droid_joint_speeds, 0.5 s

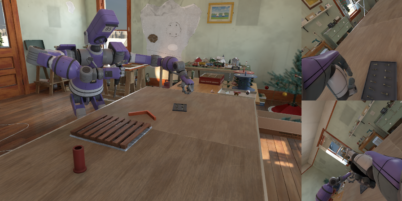R joints 137 48 -117 102 38 32 144, 515 13 1051, -43 90 0, 90 43 0, 0, tips 69 94 79, 21 35 77, 5 31 66, -11 33 67. L joints 94 75 -61 83 79 -49 6, 589 473 849, 7 0 -100, -100 1 -7, 0, tips 18 -36 106, 18 -58 108, 7 -43 74, -10 -41 66. Torso joints 318. Base. Camera 1610 -568 1237, -78 56 -29, 57 82 2

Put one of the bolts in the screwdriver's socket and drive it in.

[0.00, 0.00, 0.00, 0.00, 0.00, 0.00, 0.00, 1.00, 0.000, 0.000, 0.000, 0.000, 0.000, 0.000, 0.000, 0.000, 0.000, 0.000, 0.000, 0.000, -0.15, -0.05, 0.02, -0.02, 0.34, 0.16, -0.59, 1.00, 0.000, 0.000, 0.000, 0.000, 0.000, 0.000, 0.000, 0.000, 0.000, 0.000, 0.000, 0.000, 0.000, 0.000, 0.000, 0.000]
